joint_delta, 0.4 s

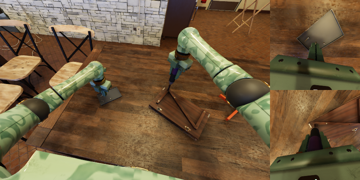R joints 73 8 -56 48 93 -118 -64, 609 -130 947, 0 0 -100, -71 -71 0, 33. L joints 44 32 -46 76 81 -108 -130, 508 274 808, 0 0 -100, -21 -98 0, 2. Torso joints 365. Base. Camera 129 13 1394, 60 10 -79, 16 -99 0

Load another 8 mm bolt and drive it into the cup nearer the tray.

R474553525574521510497490 L500500500500500499500499 B500500500
